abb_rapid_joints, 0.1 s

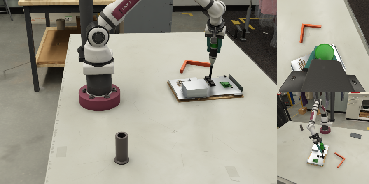R joints -4 40 84 22 56 -100, 511 147 918, 19 46 -87, 92 -40 -1, 33. Camera 1 -1324 1496, 11 88 -47, 99 -11 2
MoveAbsJ [-4.3,40.2,83.7,21.8,55.7,-100.4], vmax, fine, tool0;
g_MoveTo 33.2;

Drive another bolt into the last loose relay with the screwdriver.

MoveAbsJ [-4.4,40.4,84.1,22.3,54.8,-100.6], vmax, fine, tool0;
g_MoveTo 23.7;
